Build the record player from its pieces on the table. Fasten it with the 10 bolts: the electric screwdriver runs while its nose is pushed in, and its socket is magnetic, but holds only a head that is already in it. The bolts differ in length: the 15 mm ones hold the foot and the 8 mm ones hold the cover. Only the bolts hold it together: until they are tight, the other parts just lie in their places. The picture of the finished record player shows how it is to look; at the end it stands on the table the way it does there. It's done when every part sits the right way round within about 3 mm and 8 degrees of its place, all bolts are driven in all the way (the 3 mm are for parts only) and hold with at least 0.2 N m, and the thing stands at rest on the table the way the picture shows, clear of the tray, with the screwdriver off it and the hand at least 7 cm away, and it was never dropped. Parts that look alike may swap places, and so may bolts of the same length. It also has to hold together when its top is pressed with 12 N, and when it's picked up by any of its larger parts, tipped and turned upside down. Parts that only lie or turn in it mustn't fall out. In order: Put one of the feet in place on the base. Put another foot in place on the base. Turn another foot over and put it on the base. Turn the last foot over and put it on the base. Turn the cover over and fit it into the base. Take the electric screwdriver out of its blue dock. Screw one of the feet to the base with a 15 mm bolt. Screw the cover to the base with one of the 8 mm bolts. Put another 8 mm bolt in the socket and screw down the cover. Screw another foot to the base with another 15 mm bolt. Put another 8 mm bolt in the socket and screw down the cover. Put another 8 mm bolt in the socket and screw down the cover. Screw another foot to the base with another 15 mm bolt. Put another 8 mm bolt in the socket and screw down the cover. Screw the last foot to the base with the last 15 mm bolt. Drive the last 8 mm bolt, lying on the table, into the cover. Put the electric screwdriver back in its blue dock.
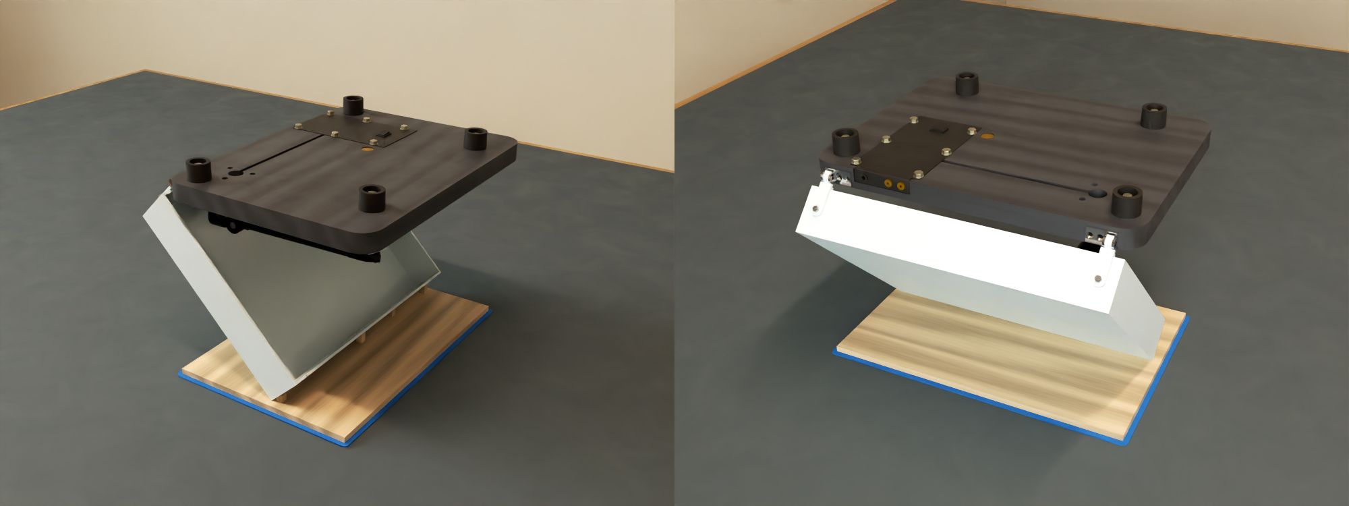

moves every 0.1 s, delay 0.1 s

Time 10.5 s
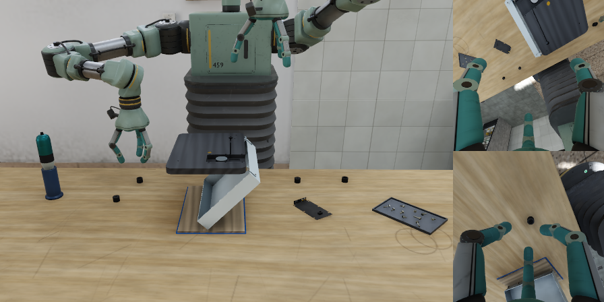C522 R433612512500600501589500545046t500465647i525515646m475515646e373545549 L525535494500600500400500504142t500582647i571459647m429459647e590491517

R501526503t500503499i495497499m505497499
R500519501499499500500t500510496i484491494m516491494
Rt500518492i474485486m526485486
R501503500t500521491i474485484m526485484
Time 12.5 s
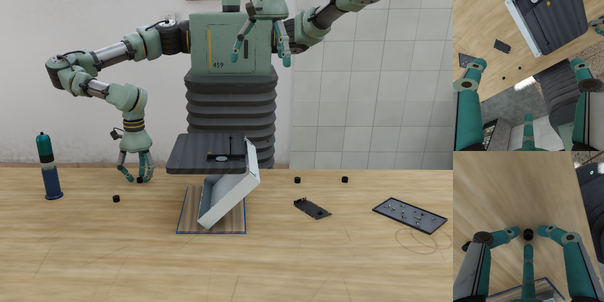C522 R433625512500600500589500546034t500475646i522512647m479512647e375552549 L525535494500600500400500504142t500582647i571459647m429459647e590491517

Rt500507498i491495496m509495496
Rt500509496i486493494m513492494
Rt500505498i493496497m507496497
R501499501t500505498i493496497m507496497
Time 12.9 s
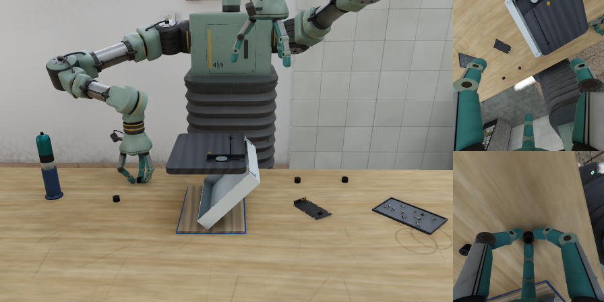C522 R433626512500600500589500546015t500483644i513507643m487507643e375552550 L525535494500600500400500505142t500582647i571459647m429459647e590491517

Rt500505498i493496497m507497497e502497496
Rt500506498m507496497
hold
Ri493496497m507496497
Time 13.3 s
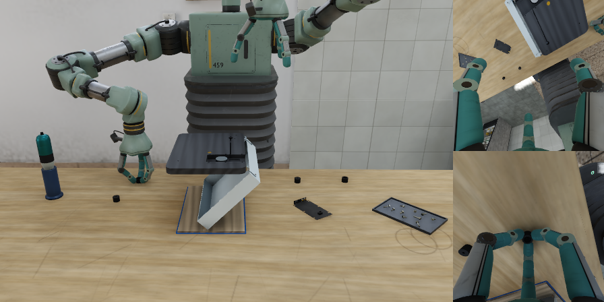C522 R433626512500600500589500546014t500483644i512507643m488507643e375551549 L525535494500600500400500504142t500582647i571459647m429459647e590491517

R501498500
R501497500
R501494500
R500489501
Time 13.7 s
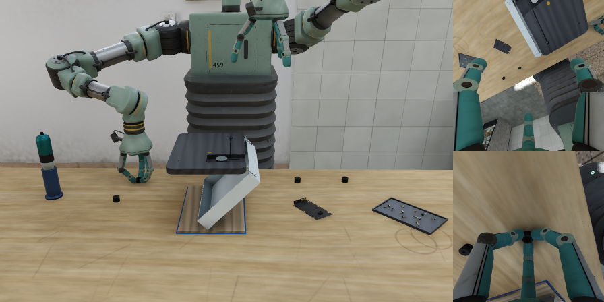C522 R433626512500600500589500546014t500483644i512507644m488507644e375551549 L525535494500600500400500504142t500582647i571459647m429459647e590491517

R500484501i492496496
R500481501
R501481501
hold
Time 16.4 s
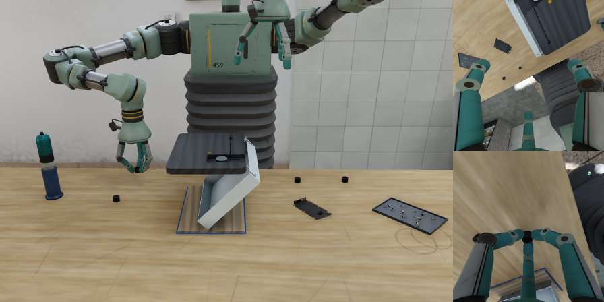C522 R433615511500600500589500546014t500483644i512507644m488507644e374546548 L528538494500600500400500505125t500572649i560465650m440465650e593493517

R519456475500505500500 L535538509t500479502i473516501m527516501
R523453468500506500500 L539543510t500480499i474515497m526515497
R525453464500507500500 L541545512t500489496i485508493m515508493
R526452462500508500500 L541547513t500501495i511494495m489494495
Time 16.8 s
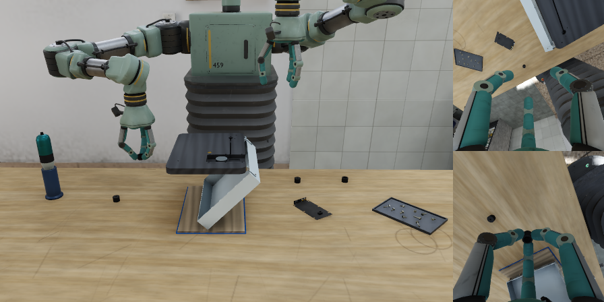C522 R440600501500600500592500540014t500483644i512507644m488507644e380539539 L540552497500600500400500504056t500546651i527484650m473484650e606503520

R527453462500508500500 L541547513t500510496i521488497m479488497
R528454460499508500500 L540547512t500506498i517490500m483490500
R529458458499508500500 L540546511t500495499i502499499m498499499
R530462456499509500500 L541546511t500499500i500500499m500500499
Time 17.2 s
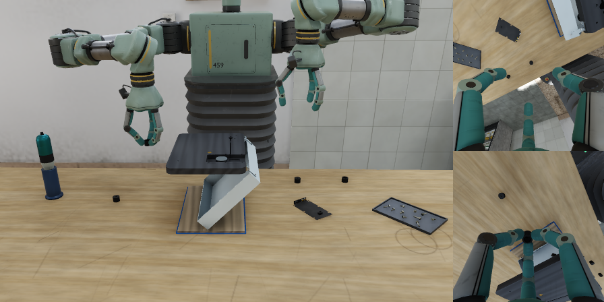C522 R449584487500600500595500531014t500483644i512507644m488507644e391531527 L554569501500600500400500504085t500551647i543475647m457475647e619515527

R531468454499508500500 L541546510t500495500i496502500m504502500
R532475451499508500500 L540547510t500499500i499501500m501501500
R533484449499507500500t500505498 L540547511t500490499i489507499m511507499
R533491449499507500500m508495496 L540547511t500480496i476514494m524514494
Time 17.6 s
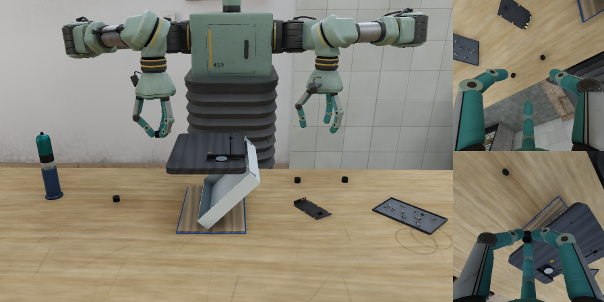C522 R461575470500600500598500521014t500483644i512507644m488507644e407524516 L568586504500600500400500504075t500546647i539478647m461478647e630524537

R530498455499507500500 L539547511t500477494i473516491m527516491
R524503463499506500500 L538546511t500472491i468518485m532518485
R517508474499504500500i493496496m507496496 L534544510t500481495i481511492m519511492
R509513484499502500500 L528541509t500483495i484509493m516509493
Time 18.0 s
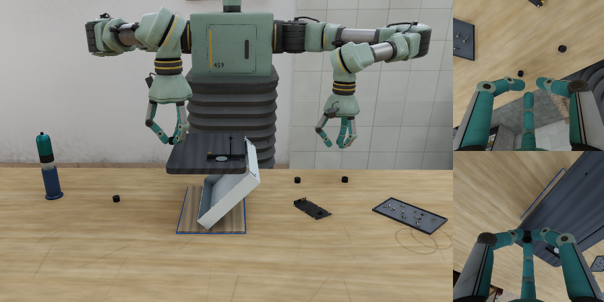C522 R470576455500600500599500514013t500483645i512506644m488506644e424523510 L582602508499600500400499504004t500515639i506497635m494497635e638532548

R504511492 L521537507t500494500i495502501m505502501
R500507498499501500500 L515535505t500513509i515490511m485489511
R500502500 L510530503
L505526502
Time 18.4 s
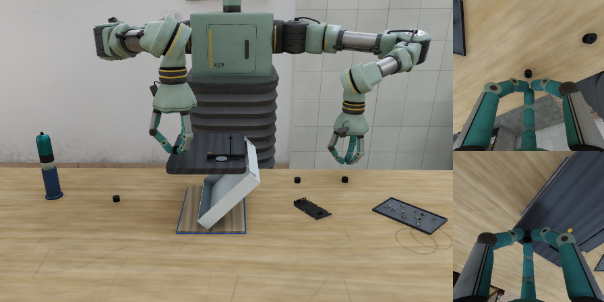C522 R471579453500600499599500513013t500483645i512506644m488506644e426525509 L588615509500600500400500504021t500520645i515492644m485491644e640537553

L502518501t500505501i507496502
hold
L499502501
Lm499500500
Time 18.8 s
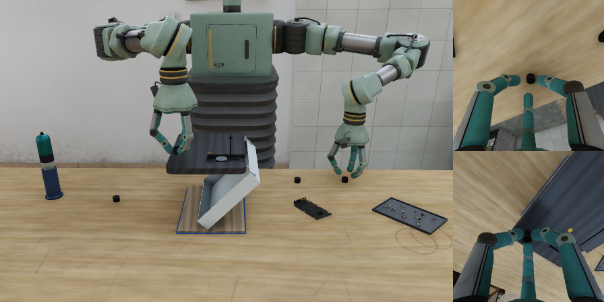C522 R472579453500600499599500513013t500483645i512506644m488506644e426525509 L589620509500600500400500504034t500525647i522488646m479488647e640539553

hold
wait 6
Ri494496497
hold
R499503502
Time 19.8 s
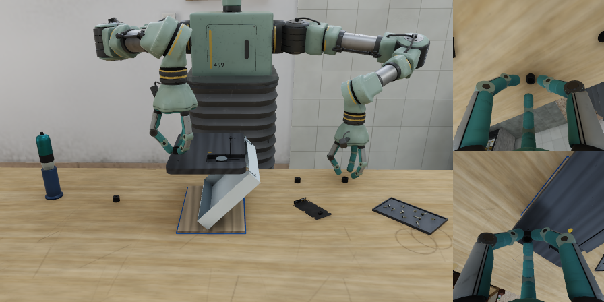C522 R472579453500600499599500513013t500483645i512506644m488506644e426525509 L589620509500600500400500504034t500525646i522488646m478488647e640539553

R500508502i493496496
R500511502m506495496
R500510501
R500507501
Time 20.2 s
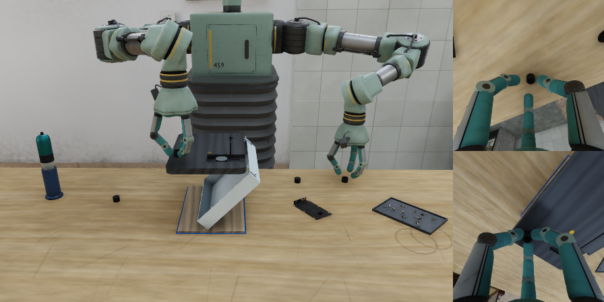C522 R472582453500600499599500513013t500483645i512506644m488506643e426527509 L589620509500600500400500504034t500525646i522488646m478488647e640539553

R500505502
Rt500506497m507496496
hold
hold
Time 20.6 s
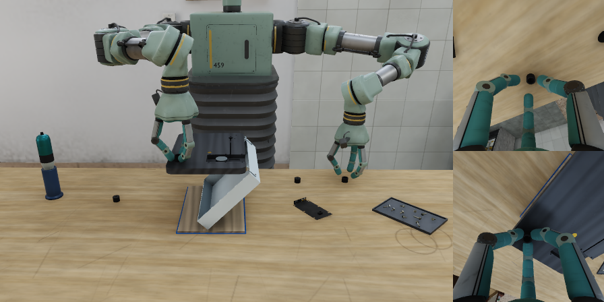C522 R472584453500600499599500513013t500483645i512506644m488506643e426529509 L589620509500600500400500504034t500525646i522488646m478488647e640539553

R499498501t500505498i495497497m505497497
Rt500502499i498499499m502499499
R499497501t500499500i501500500m499500500
R499497502t500498500i502501500m498501500
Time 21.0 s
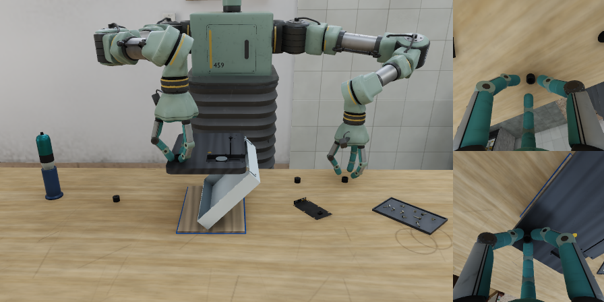C522 R472584453500600499599500513016t500481645i513506644m487507644e426528509 L589620509500600500400500504034t500525646i522488646m478488647e640539553

R499496502t500499500i500500499m500499500
R499496502t500499500i501501500m499500500
R499495501t500498500i502501500m498501500
R499495501
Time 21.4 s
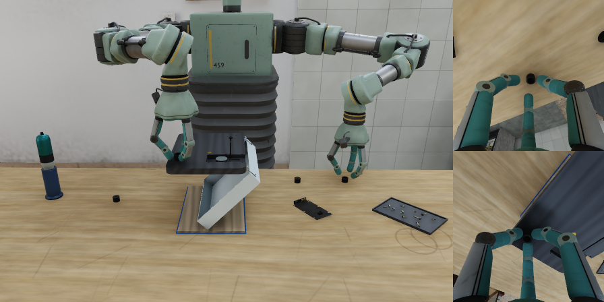C522 R472583453500600499599500513019t500480645i515507644m486507644e426528509 L589620509500600500400500504034t500525646i522488646m478488647e640539553

Rt500498500i503502501m497502500
R499498502t500498501i504503502m496503502
Rt500497501i505504502m495504502
hold
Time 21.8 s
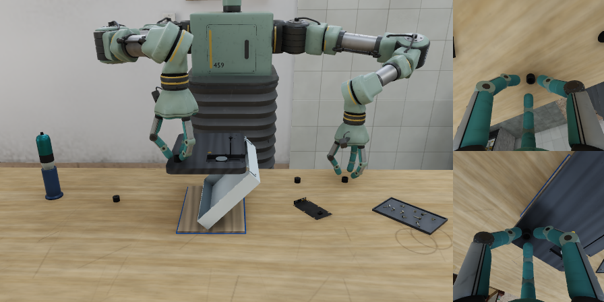C522 R472582453500600499599500513027t500477646i518510645m482510645e426527509 L589620509500600500400500504034t500525646i522488646m478488647e640539553

Rt500498501i503502501m497503501
hold
Ri501501501
hold
hold
Rm499500501
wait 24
R499497501 L499499501
R499492501 L497504502
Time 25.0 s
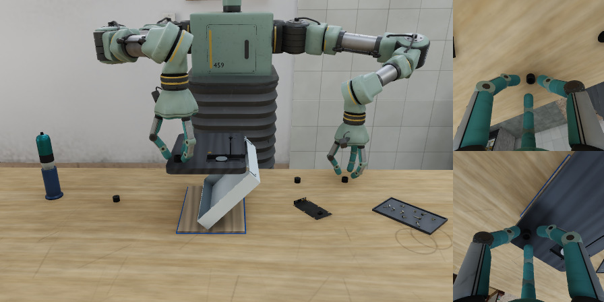C522 R472582453500600499599500513034t500475647i521512647m478512647e426527509 L589620509500600500400500504034t500525646i522488646m478488647e640539553

R499485501 L495508502
R499477502 L495511502
R499473502 L497510501499500500500
R499475502 L499510501
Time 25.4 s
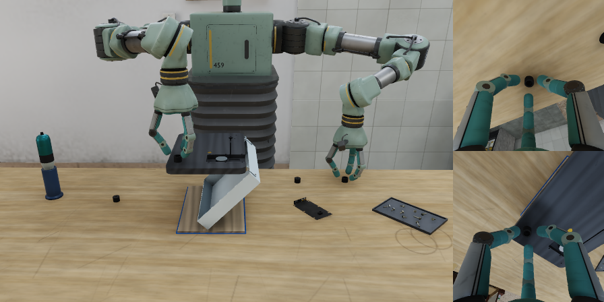C522 R472576453500600499599500513034t500475647i521512647m478512647e426523509 L588624510500600500400500504034t500525646i522488646m478488647e639541551

R499480502 L499508501t500496500i497501500m503502500
R499488502 Lt500497499i496502499m505503498
L499501501t500494498i491505497m509505497
Lt500491496i488507494m513508494
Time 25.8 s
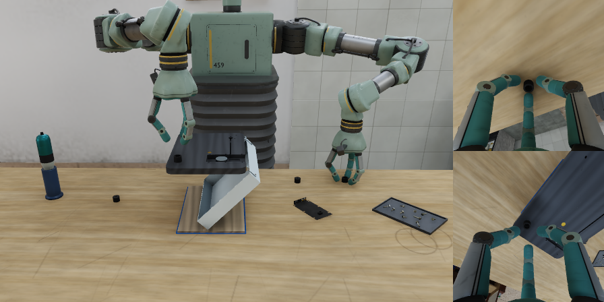C522 R472571454500600499599500513034t500475647i521512647m478512647e427520509 L588626510500600499400500504028t500522646i519489646m481489646e639542551

Lt500495498i493504497m507504497
Lt500494498i493504497m507504497
Lt500494498i494504497m507503497
Li493504497m507504497
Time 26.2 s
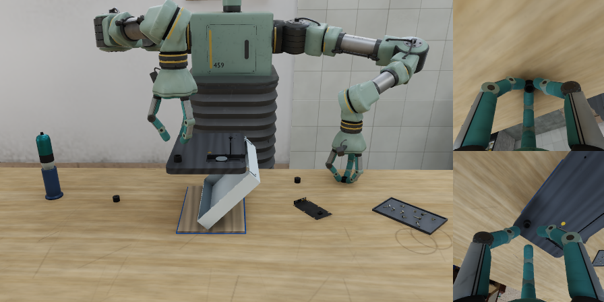C522 R472571453500600499599500513034t500475647i521512647m478512647e427520509 L588626509500600499400500504015t500517644i513493643m488493643e639542551

Lt500494498i493504497m507504497
hold
hold
L500497501
L500494501
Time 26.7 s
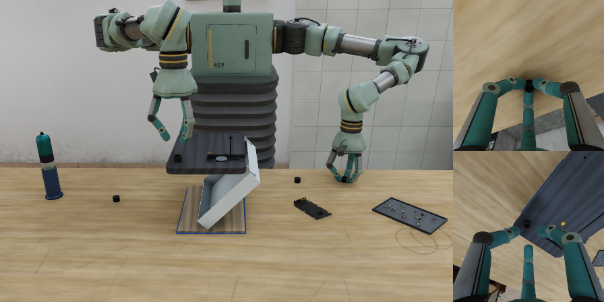C522 R472571453500600499599500513034t500475647i521512647m478512647e427520509 L588626510500600499400500504014t500517644i512493644m488493644e639542551

L500488501
L499483501
L499481501
L499482502
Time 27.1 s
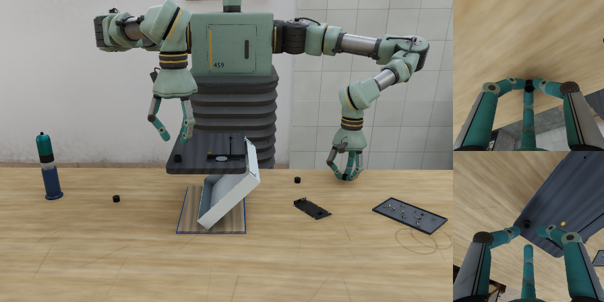C522 R472571453500600499599500513034t500475647i521512647m478512647e427520509 L588623510499600499400500504014t500517644i512493644m488493644e640540552

hold
hold
L499497501
hold
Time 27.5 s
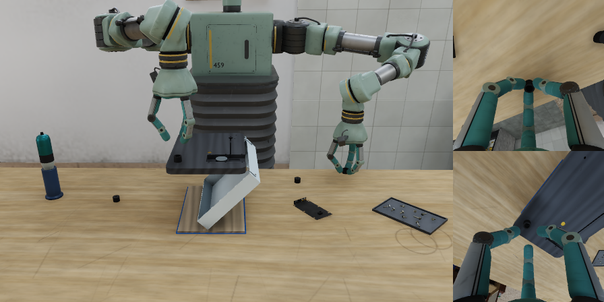C522 R472571453500600499599500513034t500475647i521512647m478512647e427520509 L588619510500600499400500504014t500517644i512493644m488493644e640539553

hold
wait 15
R497500503 L499496501
R491505506500503500500 L497488500
R483511511500506500500 L492477499
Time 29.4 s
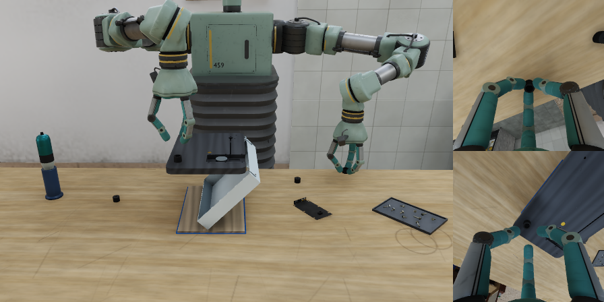C522 R471572454500600499599500513034t500475647i521512647m478512647e426520509 L588618510500600499400500504014t500517644i512493644m488493644e640539553

R472520517500511499500 L482466498500502500500
R463526522500514499500 L470460497501504500500
R457532526500516500500 L460457495501506500500
R455534528500517500500 L453456494501507500500e476481460
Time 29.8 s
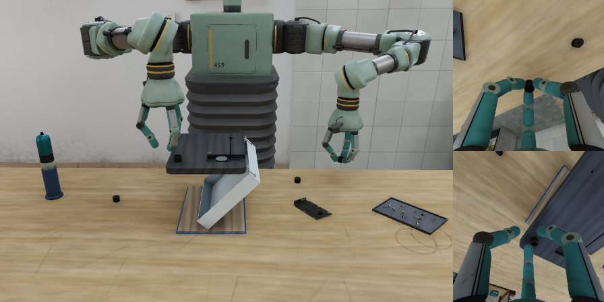C522 R460580460500600499600500498034t500475647i521512647m478512647e412527514 L579606508499600500400499508014t500517644i512493644m488493644e637535547

R454535528500518500500 L451456493500507500500
R453535529501518499500 L450457493500507500500
R453535529501518500500 L449458494500507500500
R453534528501518500500 L447460494501507500500
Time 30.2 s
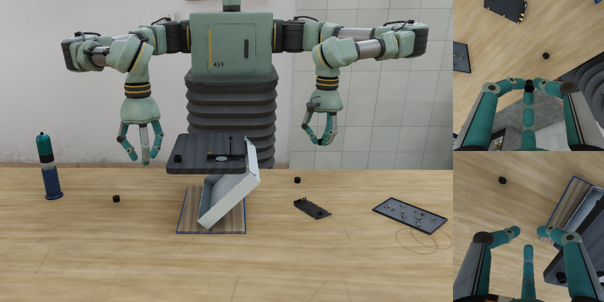C522 R444593470500600499597500476034t500475647i521512647m478512647e396536523 L562591506499600500401499516014t500517644i512493644m488493644e627527533

R454535528501518500500 L445462494501507500500
R455535527500518500500 L443466493501507500500
R461535524500517500500 L442470492500507500500
R468534520500515500500 L440476492500507500500
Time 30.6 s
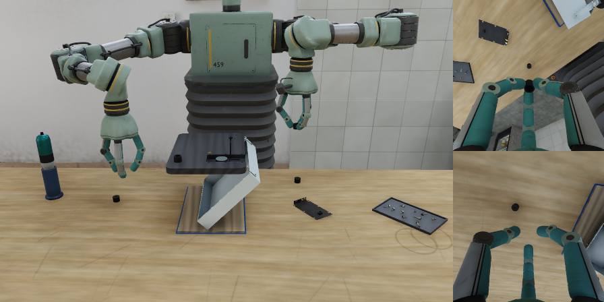C522 R429605478500600499590500456034t500475647i521512647m478512647e385544534 L543579503500600501403500525014t500517644i512493644m488493644e611520519

R477533515501511500500 L439482492500507501500
R484531511 L438489492501507501500
R492527506500503500500 L439495492500506501500
R496522503 L443499493500506501500
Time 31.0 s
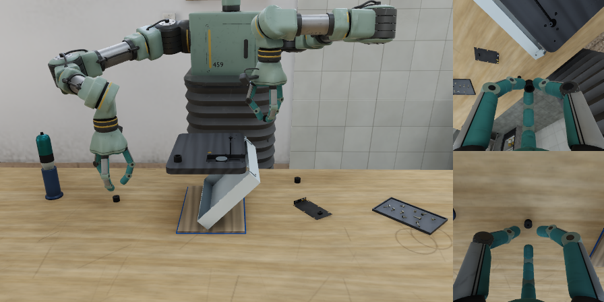C522 R422617483500600500585500447034t500475647i521512647m478512647e381551540 L521575500500600502406499533014t500517644i512493644m488493644e591516508

L453502495500505501500t500494497
R501504501 L464505497500505500500
L478510498
L488512500m507505496
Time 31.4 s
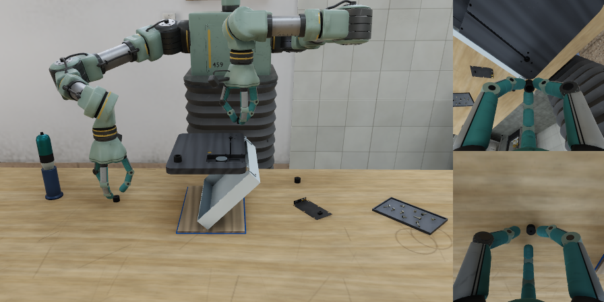C522 R421620483500600500585500447034t500475647i521512647m478512647e381553541 L506577498500600502408499538014t500516644i512493644m488493644e577517504

L496509500
hold
hold
L501499501500500501500m507504496
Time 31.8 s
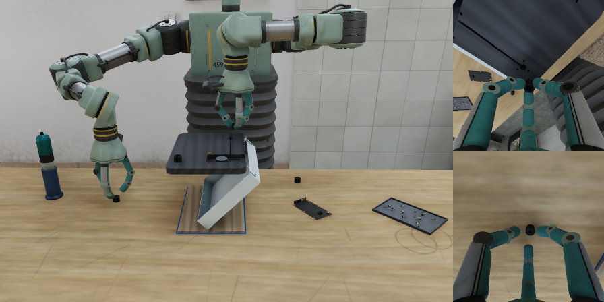C522 R422620483500600500585500447034t500475647i521512647m478512647e381553541 L506579498500600502408499538014t500517644i512493644m488493644e575519504

hold
hold
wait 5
L501504501
L502508501
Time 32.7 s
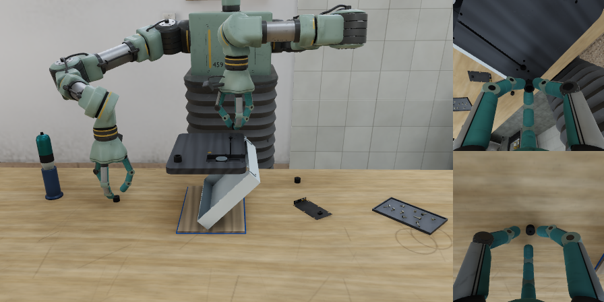C522 R422620483500600500585500447034t500475647i521512647m478512647e381553541 L506579498499600502408499538014t500516644i512493644m488493644e576519504

L502511501
L502509501
L501506501
L501504501
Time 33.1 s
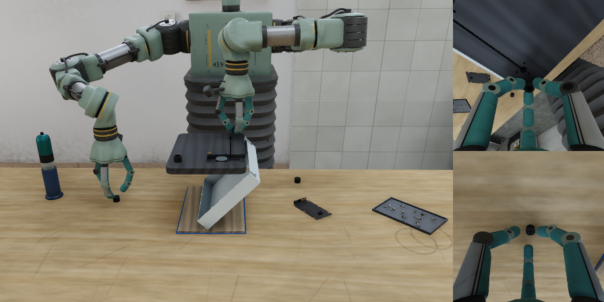C522 R422620483500600500585500447034t500475647i521512647m478512647e381553541 L506583498499600502408499538014t500516644i512493644m488493644e576521503

hold
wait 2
Lt500496498i495503497m505503497
Lt500499499i498501499m501501499
L501498501t500501500i501500500m499500500
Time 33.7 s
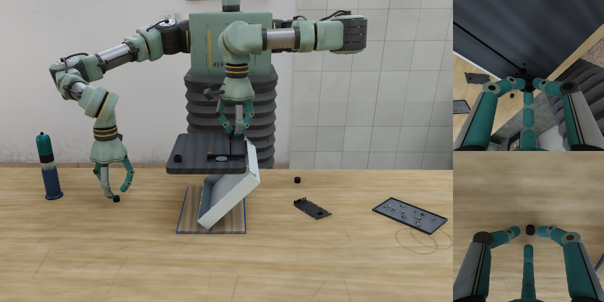C522 R422620483500600500585500447034t500475647i521512647m478512647e381553541 L506584497499600502408499538014t500517644i512493644m488493644e576522503

L501497501t500502500i502499500m498499500
L501496501t500501500i501500500m500499500
L501495501t500501500i501499500m499499500
L501495501t500502500i502499500m498499500
